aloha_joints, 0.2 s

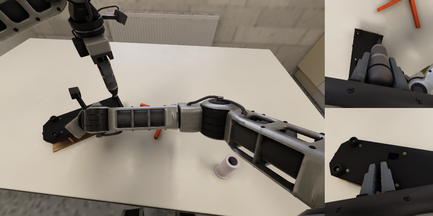R joints 58 -8 -88 78 -160 50 50, 437 254 77, 51 61 -61, 77 -64 1, 9. L joints 89 30 -77 91 -91 102 -5, 475 119 231, 1 -1 -100, -91 -42 0, 35. Torso joints 378. Base. Head -6 50. Camera 116 -8 487, 64 -7 -77, -10 -99 0
[1.560, 0.526, -1.336, 1.580, -1.580, 1.783, -0.087, 0.32, 1.008, -0.145, -1.543, 1.370, -2.798, 0.869, 0.875, 0.09, 0.378, 0.000, 0.000, 0.000, -0.104, 0.873]

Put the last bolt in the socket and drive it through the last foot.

[1.552, 0.526, -1.339, 1.574, -1.584, 1.775, -0.093, 0.23, 0.988, -0.146, -1.527, 1.360, -2.802, 0.868, 0.851, 0.09, 0.378, 0.000, 0.000, 0.000, -0.104, 0.873]
